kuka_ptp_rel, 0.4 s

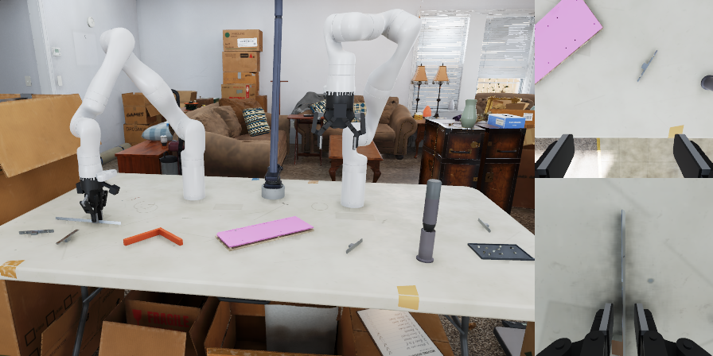R joints -42 39 -5 113 7 29 119, 384 -582 31, -1 1 -100, 100 -5 -1, 20. L joints -27 30 -64 80 26 86 144, 488 240 327, 0 0 -100, 0 100 0, 85. Camera 1583 190 542, -95 -13 -28, -13 99 0

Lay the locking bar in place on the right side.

R: PTP_REL {A1 -0.01, A2 0.53, A3 0.07, A4 0.16, A5 0.14, A6 -0.69, A7 -0.06}
